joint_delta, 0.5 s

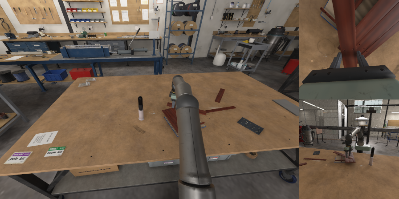R joints 8 59 -6 47 5 75 104, 728 -127 861, 0 0 -100, -89 46 0, 47. Torso joints 429. Base. Camera 19 142 1455, 80 -7 -60, -9 -100 0

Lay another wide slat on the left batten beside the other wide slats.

R521536420470572503865490
